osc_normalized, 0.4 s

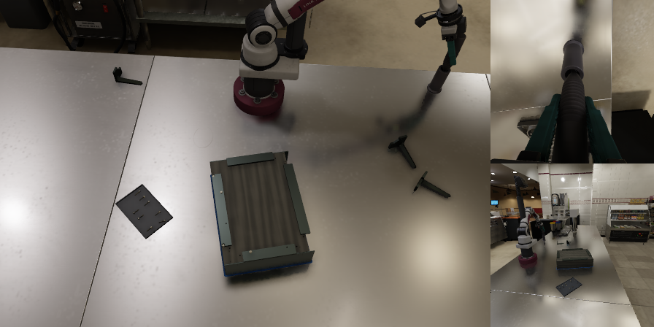R -83 608 147, 12 42 -90, -95 30 1, 32. Camera 981 36 1108, -54 -5 -84, -8 100 0

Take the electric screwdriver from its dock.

[0.004, -0.011, 0.253, 0.000, 0.000, 0.000, 1.00]
